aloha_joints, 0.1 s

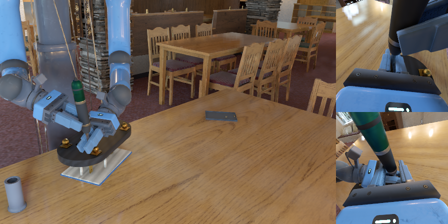R joints 12 -10 112 59 -62 127, 518 -132 212, 69 63 -36, 62 -77 -16, 38. L joints -27 6 83 47 -39 120, 531 -133 135, 48 -77 -43, -87 -50 -7, 14. Torso joints 724. Base. Camera 1291 -403 573, -74 55 -38, 58 81 3
[-0.480, 0.101, 1.457, 0.823, -0.674, 2.099, 0.15, 0.204, -0.174, 1.946, 1.027, -1.090, 2.210, 0.40, 0.724, 0.000, 0.000, 0.000]

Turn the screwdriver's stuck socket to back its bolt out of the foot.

[-0.480, 0.108, 1.444, 0.831, -0.671, 2.086, 0.00, 0.208, -0.167, 1.940, 1.025, -1.090, 2.213, 0.39, 0.724, 0.000, 0.000, 0.000]
